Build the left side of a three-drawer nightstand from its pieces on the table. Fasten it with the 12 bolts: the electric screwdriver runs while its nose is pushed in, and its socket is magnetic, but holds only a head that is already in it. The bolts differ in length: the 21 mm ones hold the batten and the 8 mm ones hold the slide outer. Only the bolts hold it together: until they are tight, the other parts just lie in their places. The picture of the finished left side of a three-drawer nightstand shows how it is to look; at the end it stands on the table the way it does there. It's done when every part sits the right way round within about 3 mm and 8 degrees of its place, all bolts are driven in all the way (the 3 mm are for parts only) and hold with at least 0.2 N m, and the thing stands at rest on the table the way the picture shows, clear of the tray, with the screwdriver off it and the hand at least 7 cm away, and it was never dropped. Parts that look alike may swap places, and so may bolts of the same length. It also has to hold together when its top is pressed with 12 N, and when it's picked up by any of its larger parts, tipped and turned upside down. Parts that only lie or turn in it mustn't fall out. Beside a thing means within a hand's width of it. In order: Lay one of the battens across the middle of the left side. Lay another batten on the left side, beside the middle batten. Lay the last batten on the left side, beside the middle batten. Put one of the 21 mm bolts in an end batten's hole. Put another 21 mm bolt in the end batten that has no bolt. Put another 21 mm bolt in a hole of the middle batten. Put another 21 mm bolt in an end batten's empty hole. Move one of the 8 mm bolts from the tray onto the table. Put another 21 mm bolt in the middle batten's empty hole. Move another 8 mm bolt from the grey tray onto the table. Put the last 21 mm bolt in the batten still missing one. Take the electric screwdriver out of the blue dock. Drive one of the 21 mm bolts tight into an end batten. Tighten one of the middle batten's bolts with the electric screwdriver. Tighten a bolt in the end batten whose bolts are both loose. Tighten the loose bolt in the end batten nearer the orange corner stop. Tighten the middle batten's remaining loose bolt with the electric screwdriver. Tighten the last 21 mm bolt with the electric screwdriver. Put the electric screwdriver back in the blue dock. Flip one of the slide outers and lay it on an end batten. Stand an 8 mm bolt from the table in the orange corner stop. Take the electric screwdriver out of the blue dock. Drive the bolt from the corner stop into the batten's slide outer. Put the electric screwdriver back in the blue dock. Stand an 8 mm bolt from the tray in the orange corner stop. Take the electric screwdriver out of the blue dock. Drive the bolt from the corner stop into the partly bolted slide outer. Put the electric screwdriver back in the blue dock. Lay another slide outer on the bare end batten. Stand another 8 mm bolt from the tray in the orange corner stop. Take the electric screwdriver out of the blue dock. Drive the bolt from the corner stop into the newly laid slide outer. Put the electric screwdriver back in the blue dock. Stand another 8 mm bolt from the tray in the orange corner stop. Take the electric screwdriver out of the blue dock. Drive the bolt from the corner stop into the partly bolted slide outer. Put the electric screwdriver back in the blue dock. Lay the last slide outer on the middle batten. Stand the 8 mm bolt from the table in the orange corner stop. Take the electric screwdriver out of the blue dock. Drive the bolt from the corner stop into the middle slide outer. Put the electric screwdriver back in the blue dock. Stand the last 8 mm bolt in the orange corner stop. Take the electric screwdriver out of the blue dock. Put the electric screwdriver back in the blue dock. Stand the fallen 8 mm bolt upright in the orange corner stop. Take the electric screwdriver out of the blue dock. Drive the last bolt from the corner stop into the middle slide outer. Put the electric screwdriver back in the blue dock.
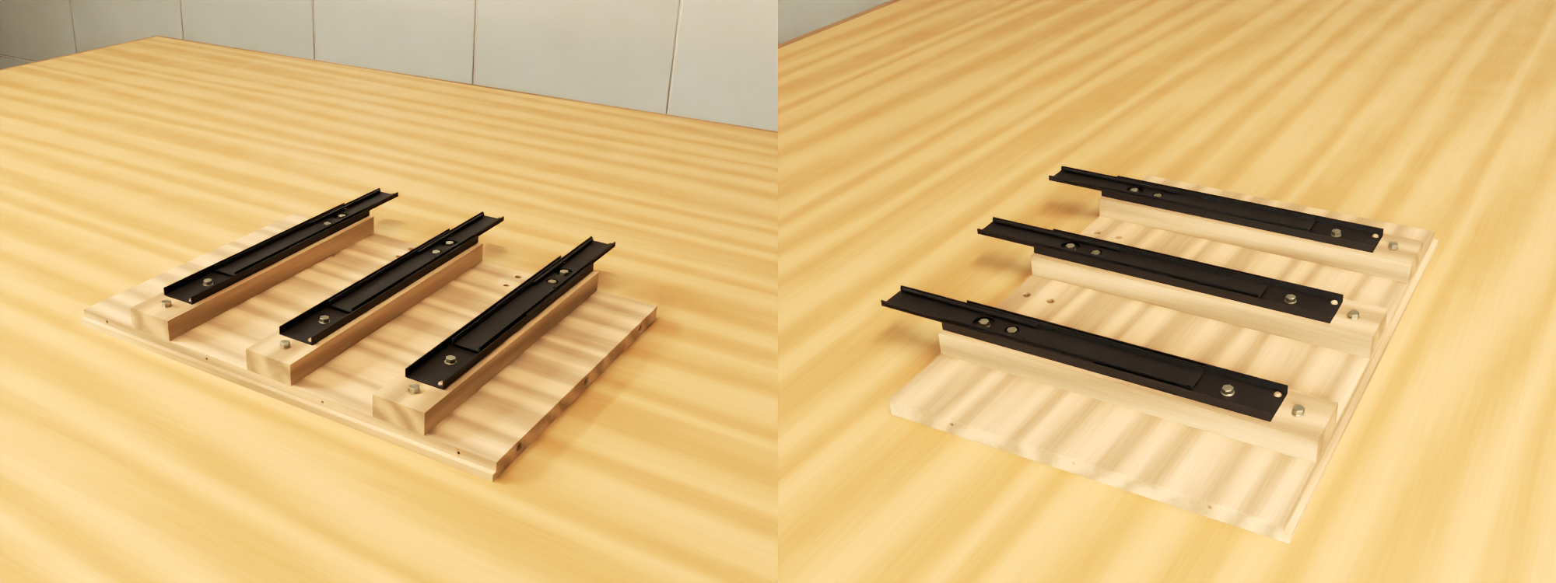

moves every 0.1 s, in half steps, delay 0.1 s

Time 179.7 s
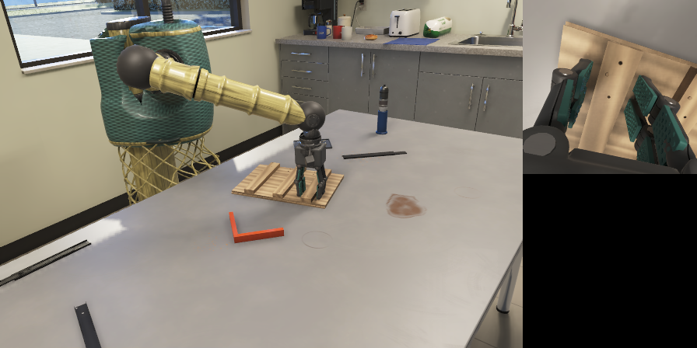C525 R528647530500600500409500542050e415548530

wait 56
R500498500
R500492500
R501484504
R501474510500498500500
R503464518500496500500
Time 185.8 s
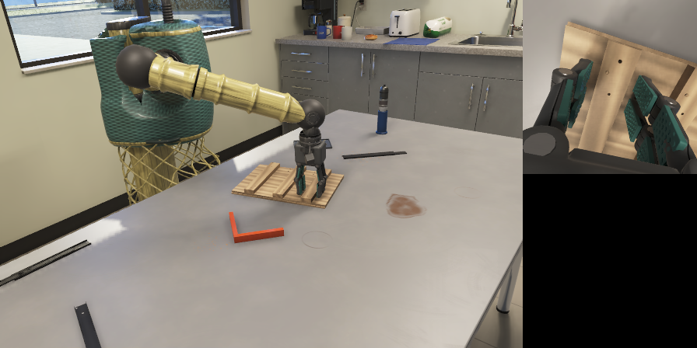C525 R528644531500600500409500542050e414547530

R505458532500496500500
R509456545500494500500
R510452557500492502500
R510452569500490502506
R514460583500490500500
